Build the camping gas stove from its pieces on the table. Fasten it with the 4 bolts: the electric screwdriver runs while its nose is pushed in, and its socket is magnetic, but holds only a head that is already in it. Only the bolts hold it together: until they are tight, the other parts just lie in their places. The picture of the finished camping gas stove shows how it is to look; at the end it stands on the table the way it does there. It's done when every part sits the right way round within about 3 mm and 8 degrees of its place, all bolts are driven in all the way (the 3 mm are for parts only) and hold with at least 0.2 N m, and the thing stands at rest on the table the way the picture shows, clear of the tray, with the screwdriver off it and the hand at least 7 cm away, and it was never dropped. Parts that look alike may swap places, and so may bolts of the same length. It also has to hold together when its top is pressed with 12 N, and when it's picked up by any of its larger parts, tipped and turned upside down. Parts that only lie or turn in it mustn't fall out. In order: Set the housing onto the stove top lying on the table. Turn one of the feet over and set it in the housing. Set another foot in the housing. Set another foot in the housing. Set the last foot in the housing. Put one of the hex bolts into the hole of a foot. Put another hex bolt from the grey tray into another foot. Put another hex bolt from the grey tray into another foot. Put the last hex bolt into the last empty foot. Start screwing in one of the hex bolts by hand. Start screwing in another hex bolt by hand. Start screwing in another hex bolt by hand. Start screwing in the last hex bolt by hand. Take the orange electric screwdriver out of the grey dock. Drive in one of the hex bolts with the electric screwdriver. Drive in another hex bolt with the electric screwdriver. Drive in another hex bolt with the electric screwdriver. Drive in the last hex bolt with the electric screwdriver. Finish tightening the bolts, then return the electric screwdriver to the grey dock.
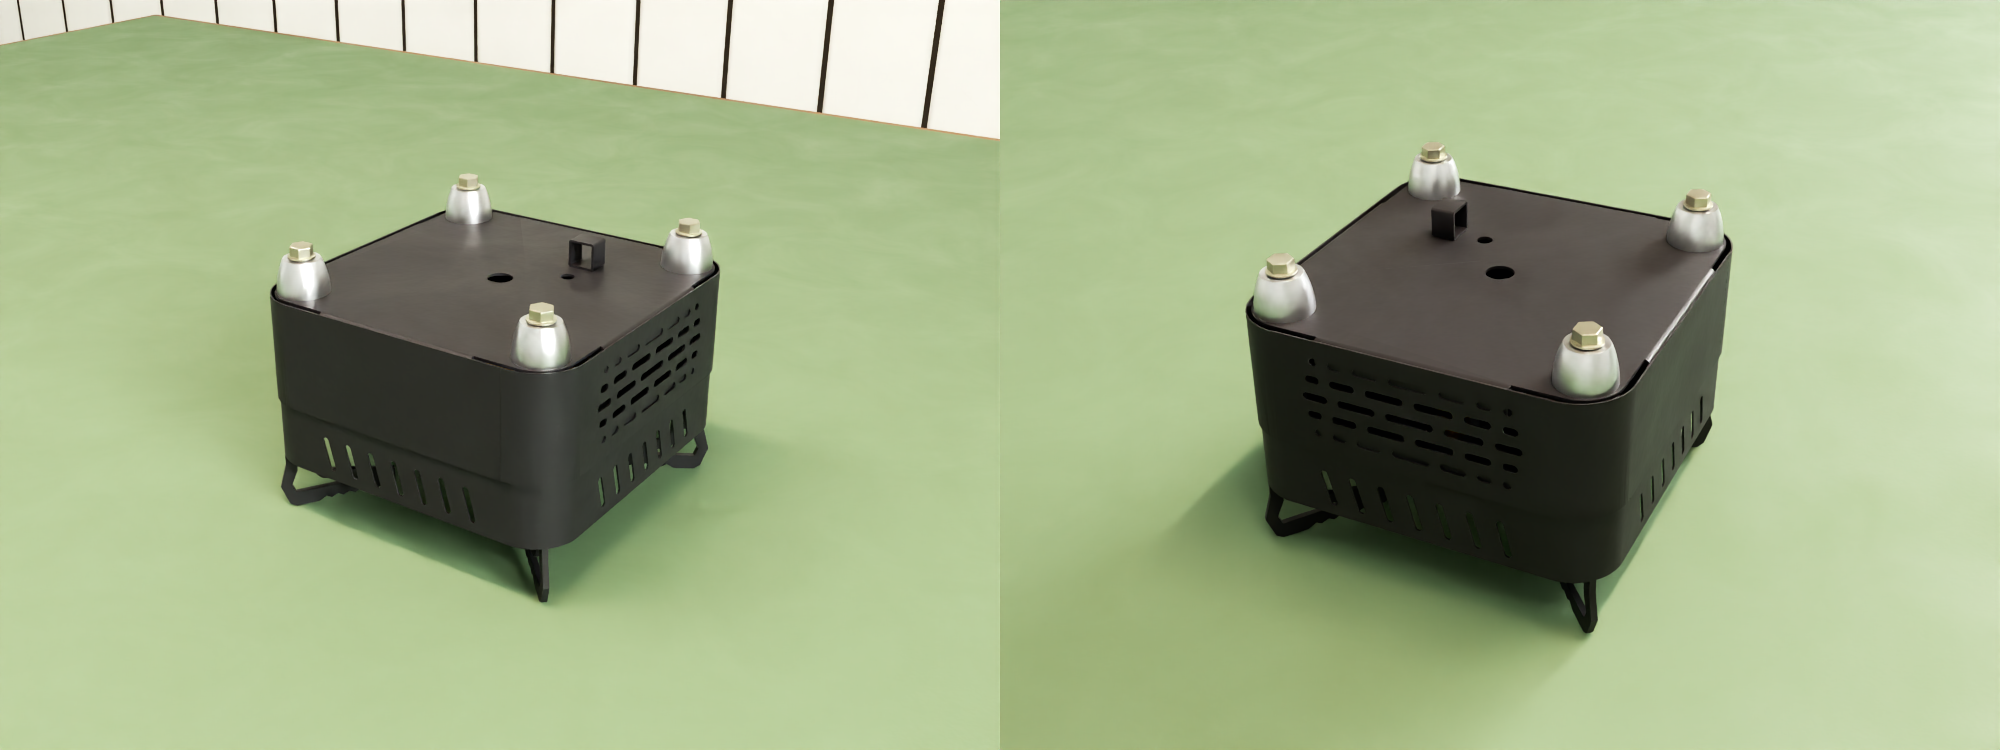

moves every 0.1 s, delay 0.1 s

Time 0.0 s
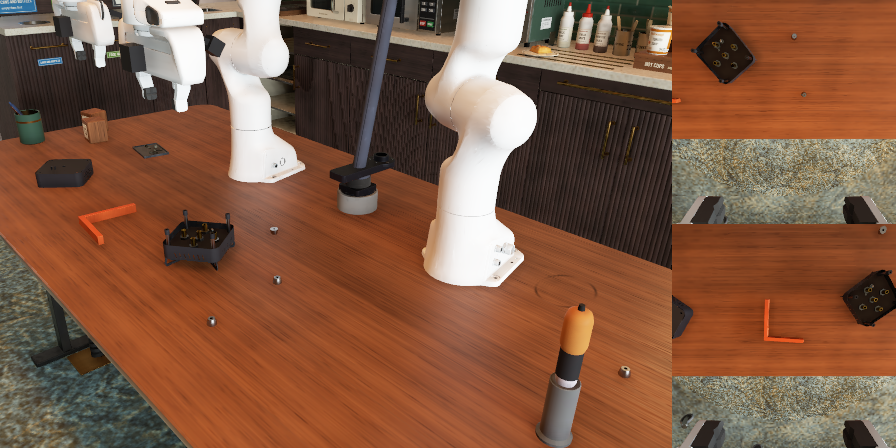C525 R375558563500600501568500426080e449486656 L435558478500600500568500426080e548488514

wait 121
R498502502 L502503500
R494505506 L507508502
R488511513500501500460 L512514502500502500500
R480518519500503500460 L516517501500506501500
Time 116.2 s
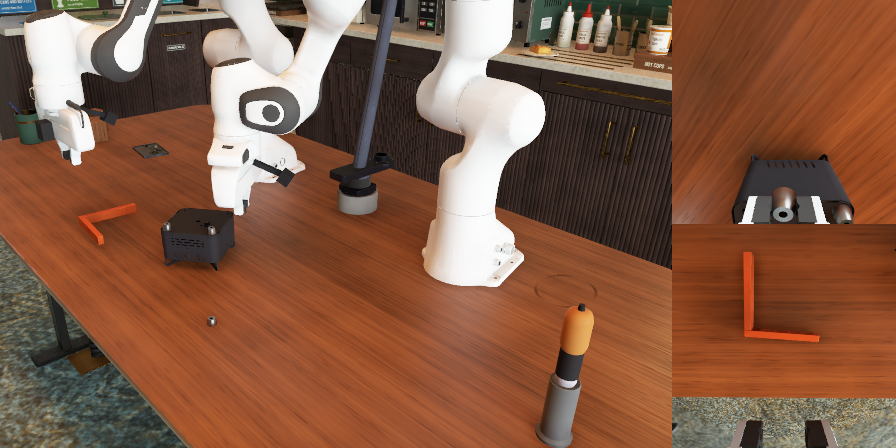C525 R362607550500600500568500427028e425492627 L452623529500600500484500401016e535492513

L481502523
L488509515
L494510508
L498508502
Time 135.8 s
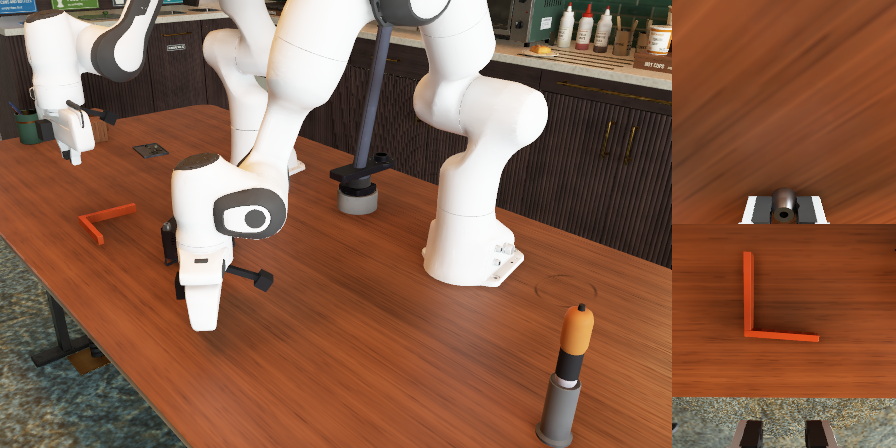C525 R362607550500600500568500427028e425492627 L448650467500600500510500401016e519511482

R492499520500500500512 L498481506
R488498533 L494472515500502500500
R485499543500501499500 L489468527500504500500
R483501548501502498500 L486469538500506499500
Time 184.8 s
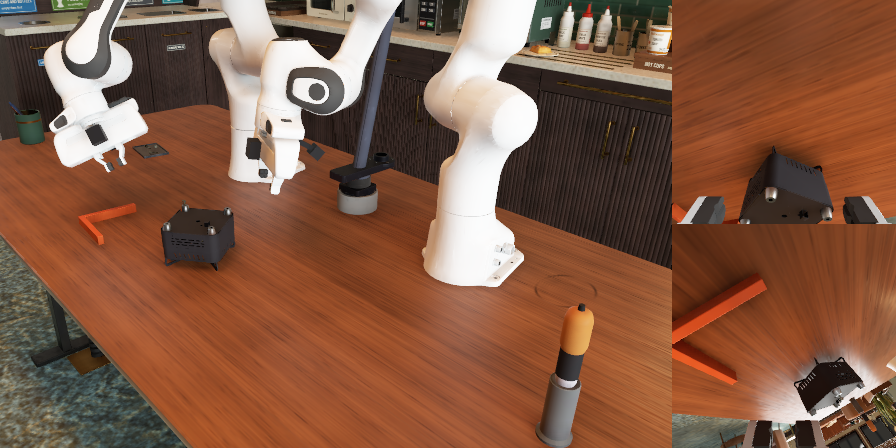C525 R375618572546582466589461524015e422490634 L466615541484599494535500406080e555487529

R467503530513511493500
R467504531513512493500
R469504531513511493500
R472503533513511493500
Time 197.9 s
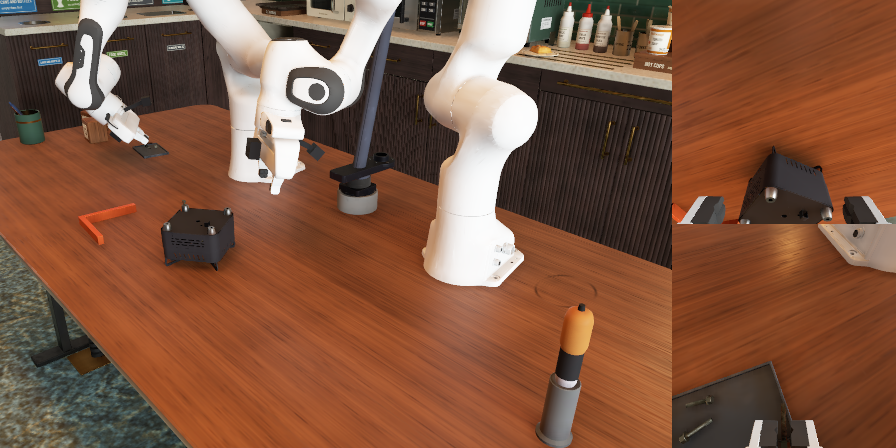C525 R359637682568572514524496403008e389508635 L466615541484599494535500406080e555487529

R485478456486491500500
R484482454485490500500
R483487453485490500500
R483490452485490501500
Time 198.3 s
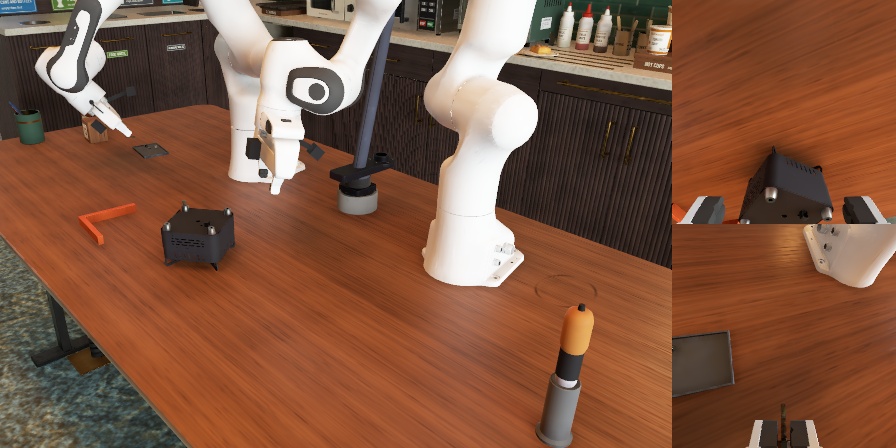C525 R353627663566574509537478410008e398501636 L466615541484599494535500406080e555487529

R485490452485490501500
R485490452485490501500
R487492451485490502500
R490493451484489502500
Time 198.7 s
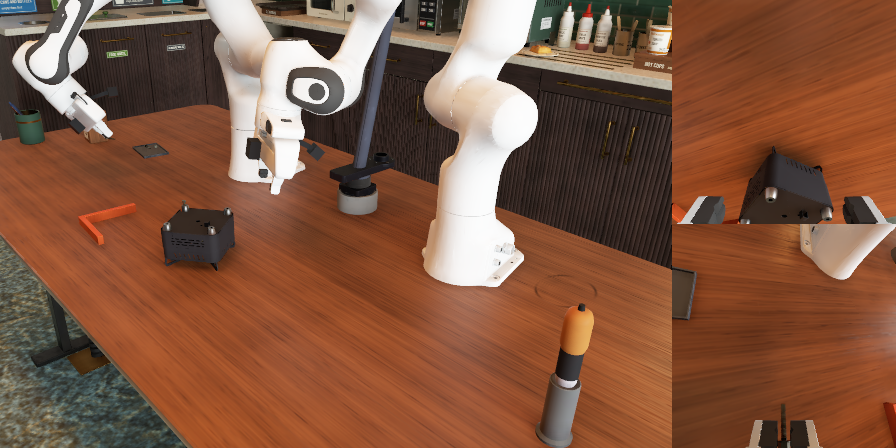C525 R346622642564577503551460423008e400500634 L466615541484599494535500406080e555487529

R492491452484489502500
R495491452485490503500
R499492450485490504500
R504493448485489503500
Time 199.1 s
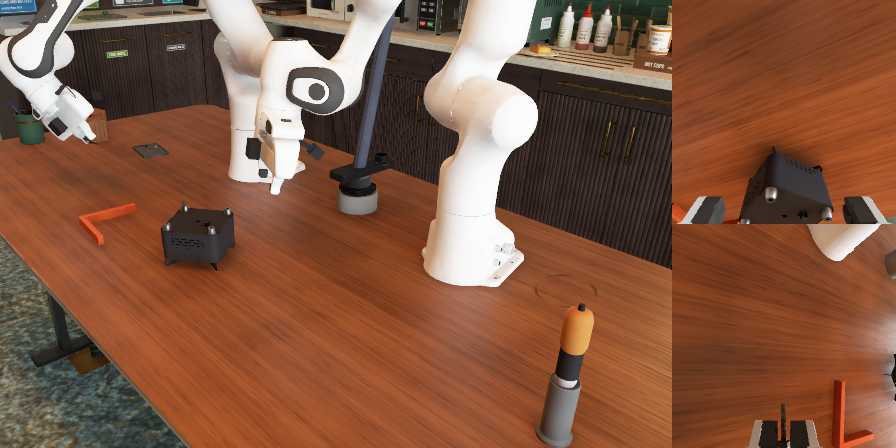C525 R343618619561579495565446446008e402499632 L466615541484599494535500406080e555487529

R507493449486489503500
R510494449486490504500
R514495450485490505500
R519496452485489505500
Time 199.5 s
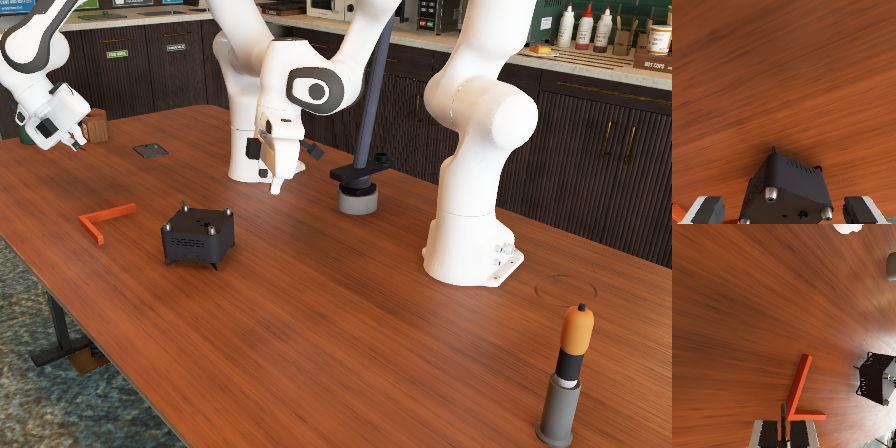C525 R347616597559580488575441470008e406498630 L466615541484599494535500406080e555487529

R523498455486489505500
R527499457486489505500
R530497460486489505500
R531496462487489505500
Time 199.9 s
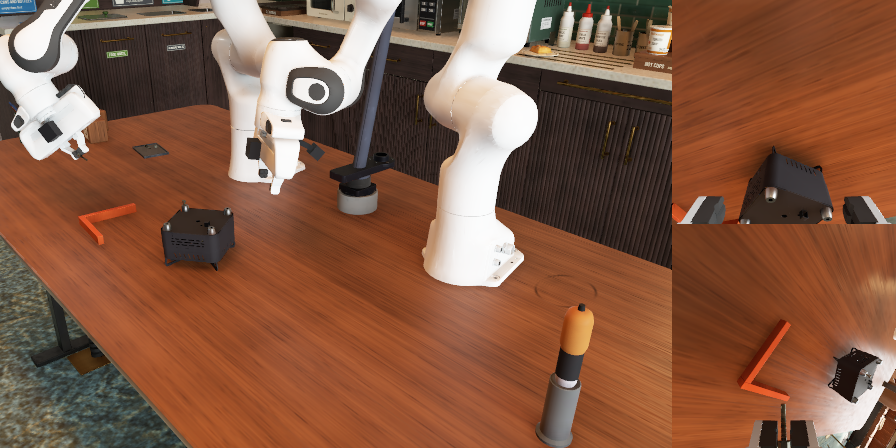C525 R357615578556581481582443496008e412495629 L466615541484599494535500406080e555487529

R531497463487489506500
R533499464487489506500
R535501466486489506500
R536502467487489506500
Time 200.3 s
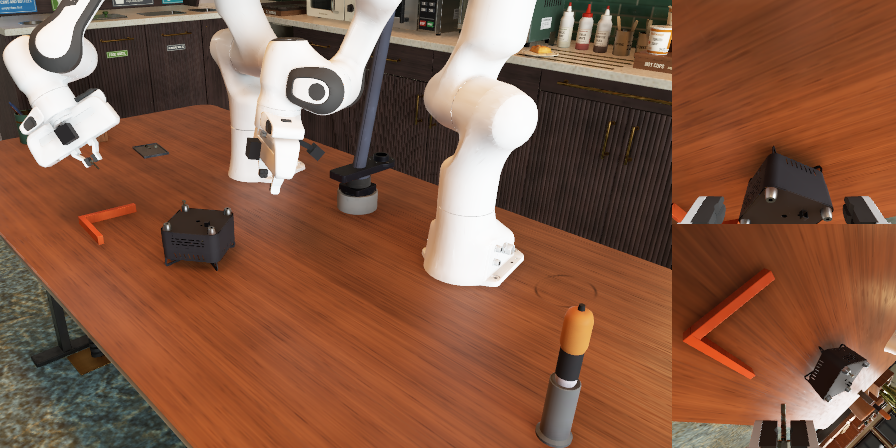C525 R369614564553581476585450518008e416494629 L466615541484599494535500406080e555487529

R536502468487489507500
R537501467487489507500
R537501467487490507500
R537501466488489507500
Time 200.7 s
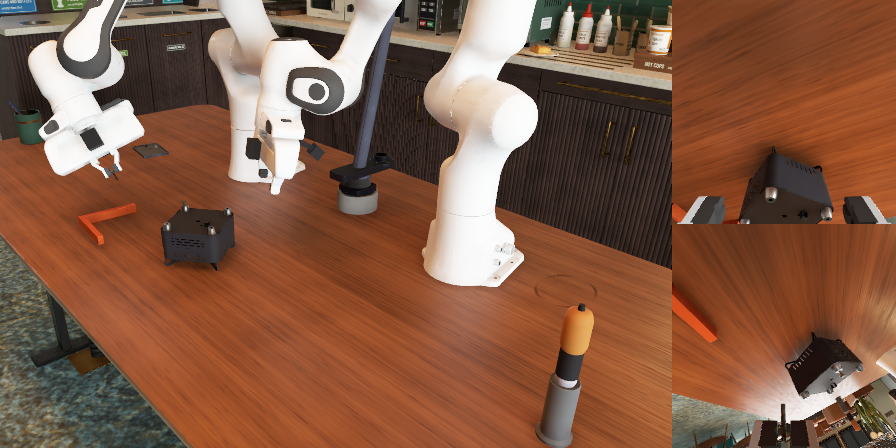C525 R387614548549581467584467544008e423492627 L466615541484599494535500406080e555487529

R537501466488489508500
R538501465488490508500
R538502464489490507500
R536504464491491506500
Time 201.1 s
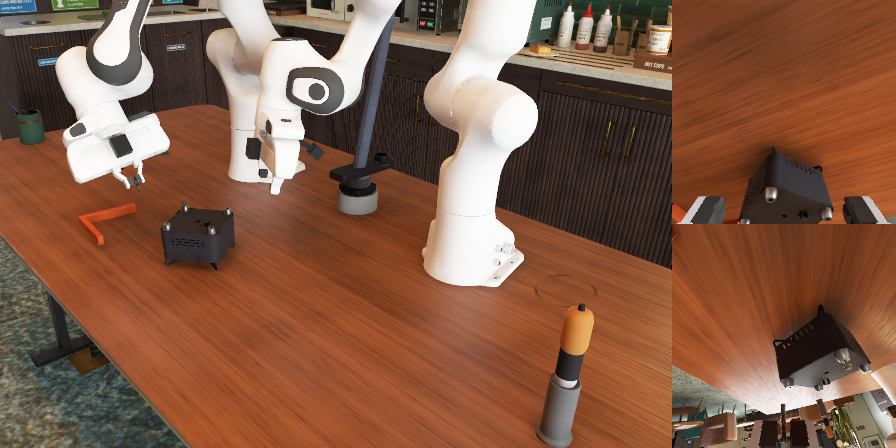C525 R401615535546580462579484560008e426493624 L466615541484599494535500406080e555487529

R534506468493494505500
R528508476496497503500e505507483
R516513486498499501500
R505515493
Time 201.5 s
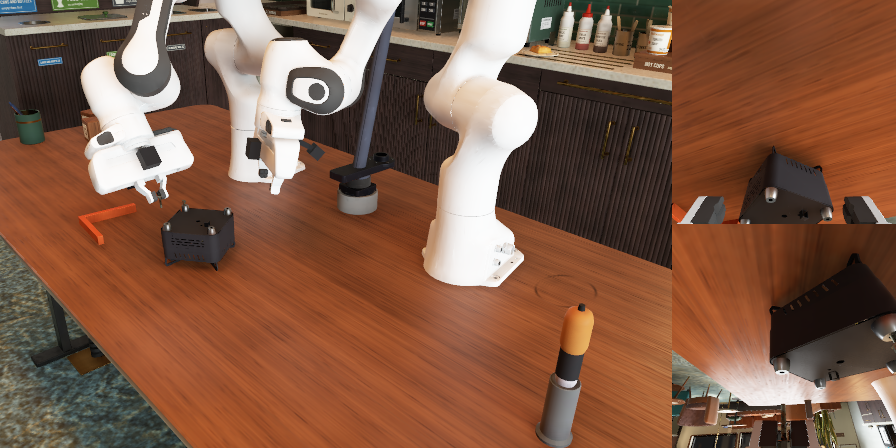C525 R416618520544579458572496569008e428496615 L466615541484599494535500406080e555487529

R501513498
R501507499
hold
hold
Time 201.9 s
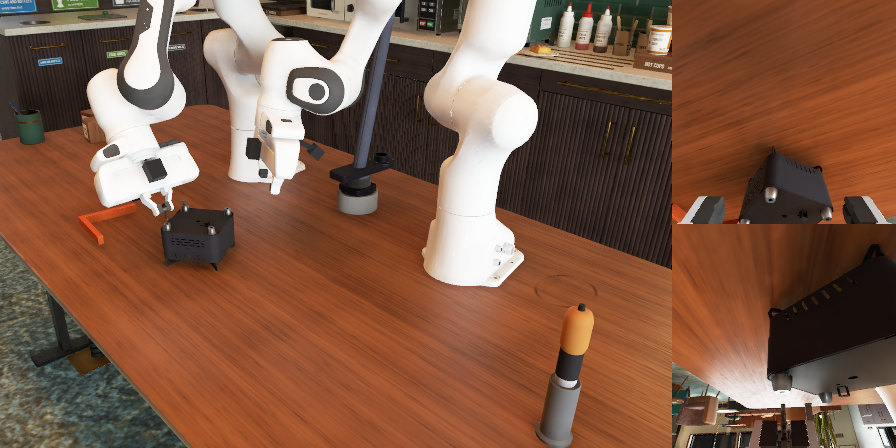C525 R417622519544579457573496569008e426498612 L466615541484599494535500406080e555487529

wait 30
R499501500
R499502500
R499503500501500499500
hold
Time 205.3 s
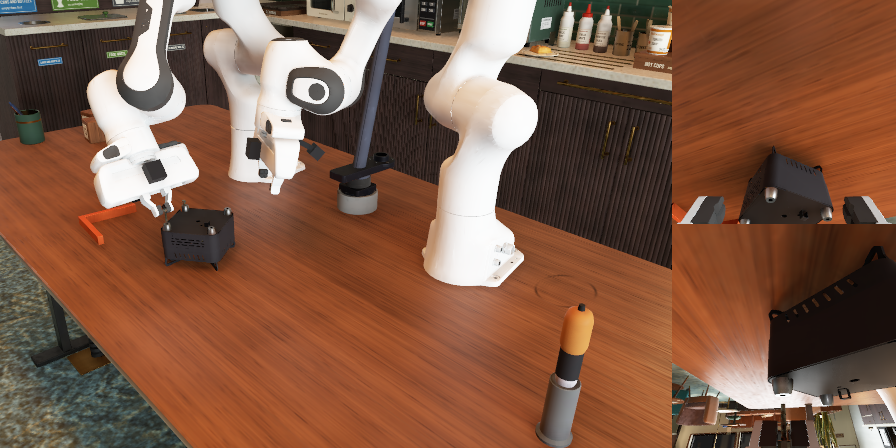C525 R417623519544579458573496569008e426498612 L466615541484599494535500406080e555487529

hold
R500500500
hold
hold
hold
hold
hold
hold
hold
hold
hold
R500500501
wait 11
R500501500
hold
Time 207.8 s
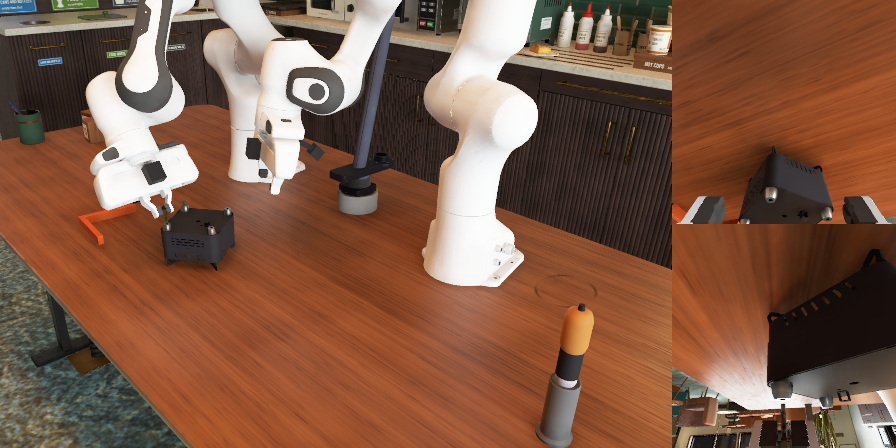C525 R417623520545579458573495569008e426498612 L466615541484599494535500406080e555487529

R500501500
R500501500
hold
R500501500
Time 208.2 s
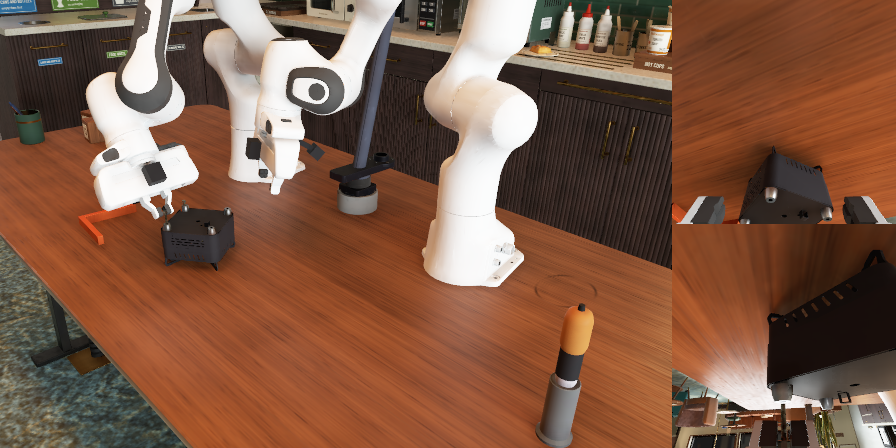C525 R417624520545579458573495569008e425498611 L466615541484599494535500406080e555487529

hold
R500501500
R500501500
R500501500
R500501500
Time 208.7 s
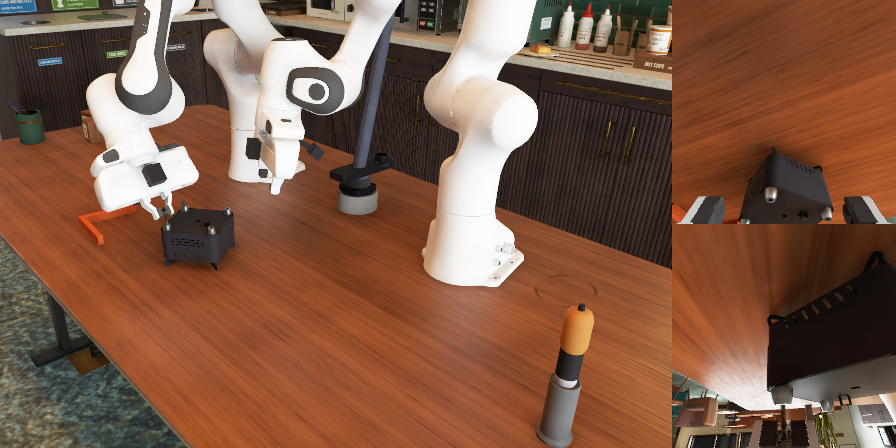C525 R417624520545579458573495569008e425499611 L466615541484599494535500406080e555487529

hold
R500501500
hold
R500501500
R500501500
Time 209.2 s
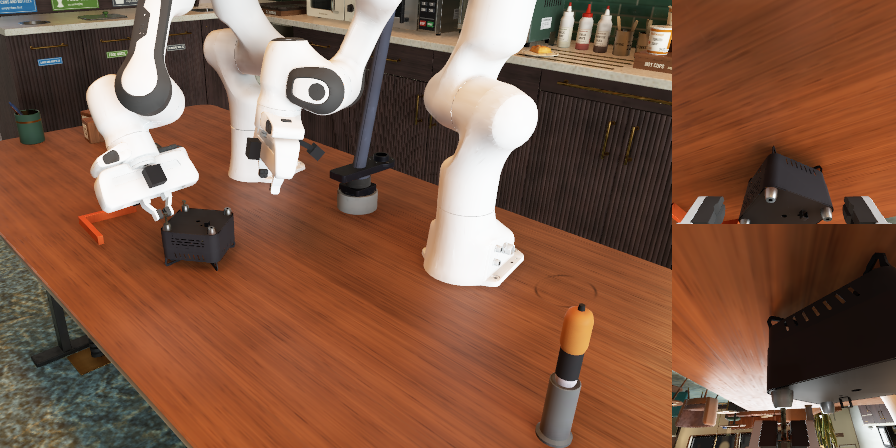C525 R417625520545579458573495569008e425499611 L466615541484599494535500406080e555487529

hold
R500501500
hold
hold
R500501500
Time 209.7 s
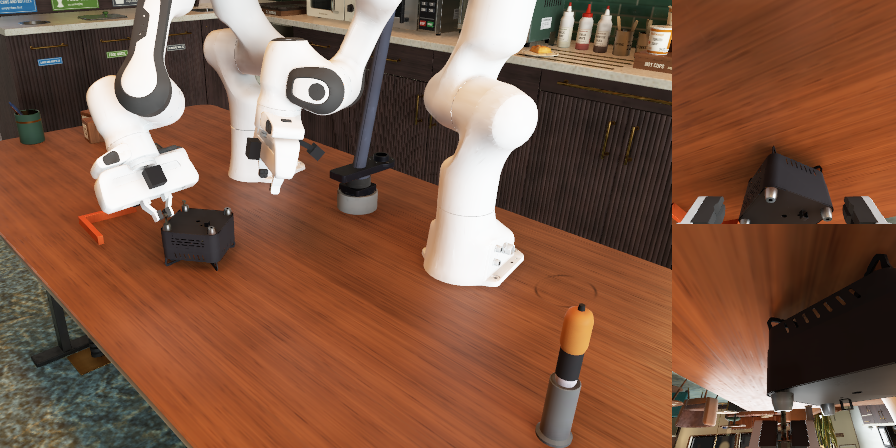C525 R417625520545579458573495569008e425499610 L466615541484599494535500406080e555487529

hold
hold
hold
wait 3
Re490501503
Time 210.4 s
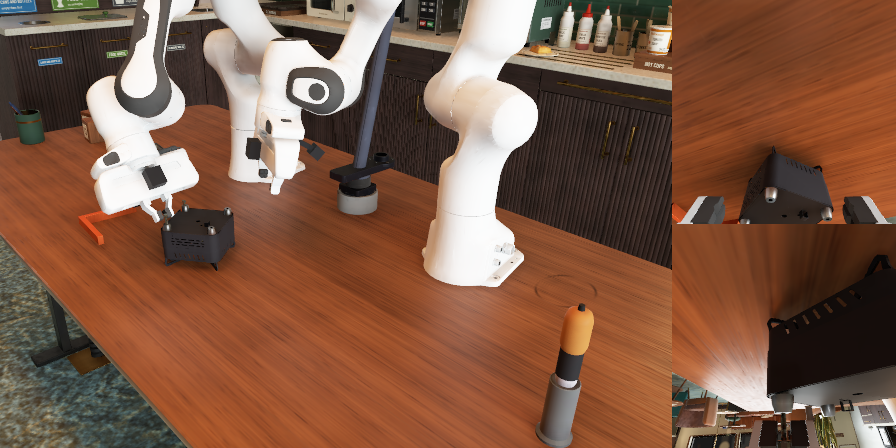C525 R417626520545579458573495569008e425499610 L466615541484599494535500406080e555487529

hold
hold
R500499500
hold
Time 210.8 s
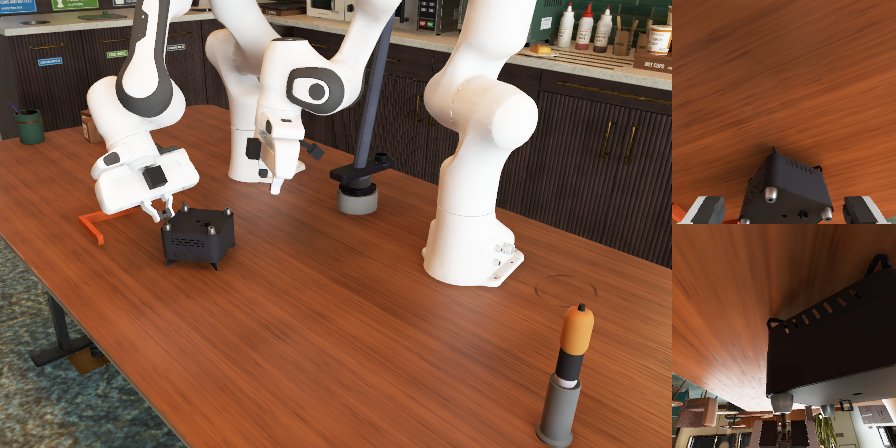C525 R417626520545579458573495569008e422499611 L466615541484599494535500406080e555487529

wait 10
R500500499
hold
R500501499
hold
hold
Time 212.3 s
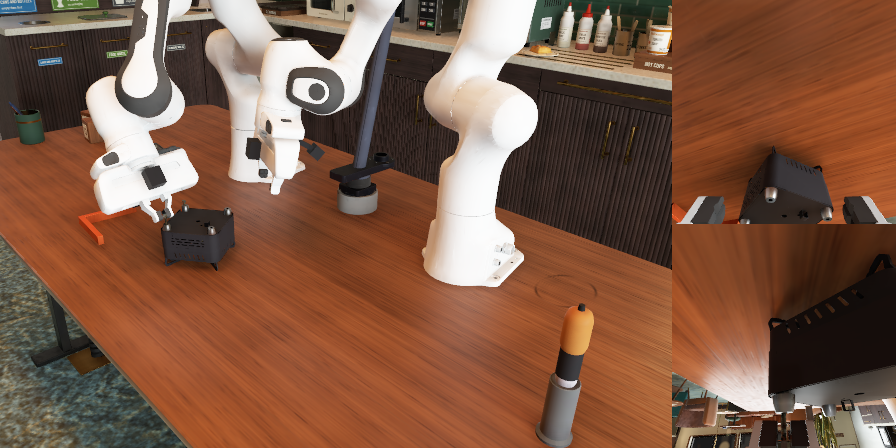C525 R417626519545579458573495569008e422499611 L466615541484599494535500406080e555487529

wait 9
R500501500
R500502500
hold
R500501500
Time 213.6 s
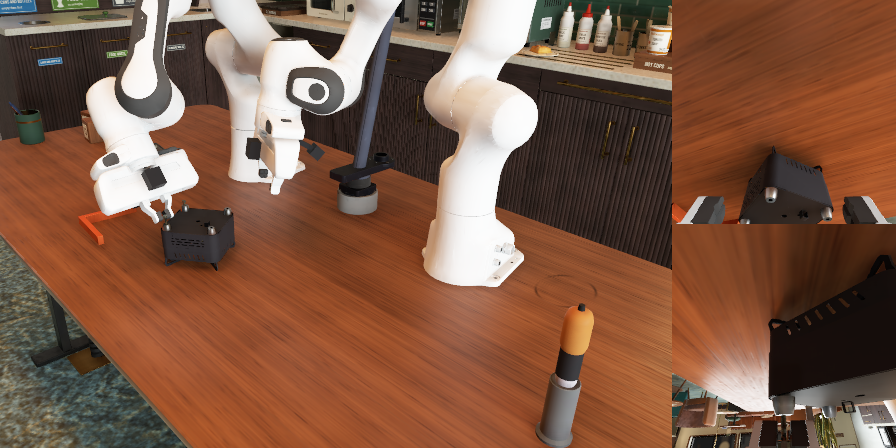C525 R417626519545579458573495569008e422500611 L466615541484599494535500406080e555487529

R500501500
R500502500
hold
R500501500
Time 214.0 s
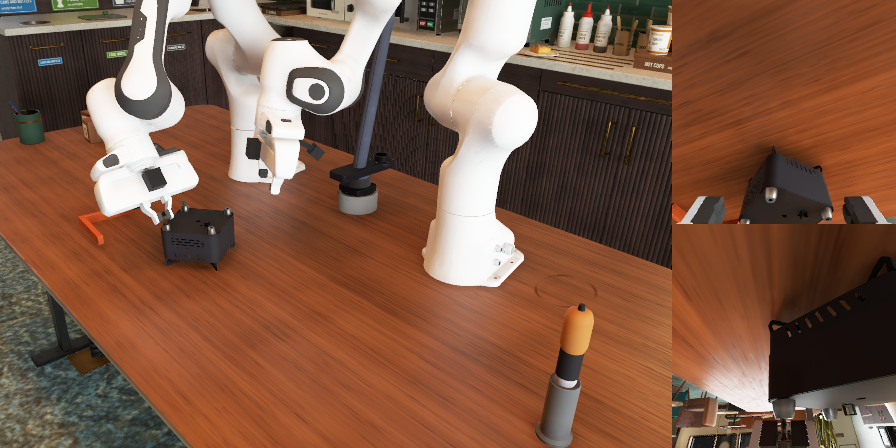C525 R417627519545579458573495569008e422500610 L466615541484599494535500406080e555487529

R500501500
R500502500
R500502500
hold
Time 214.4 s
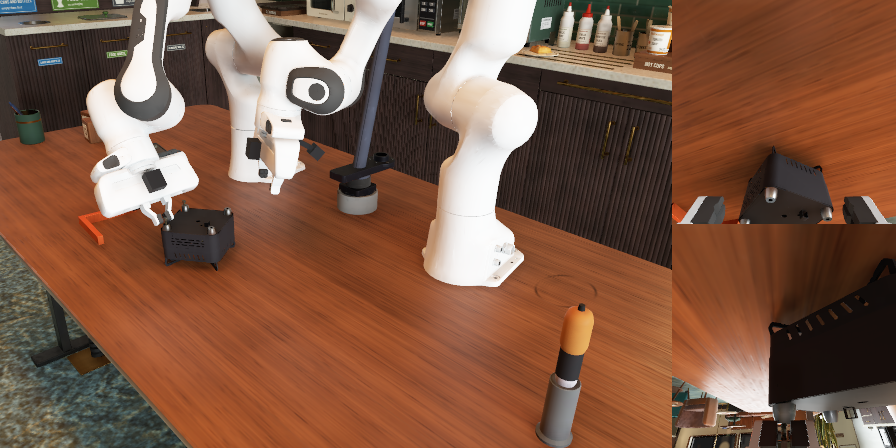C525 R417627519545579458573495569008e421500610 L466615541484599494535500406080e555487529

R500501500
R500502500
R500502500
R500502500
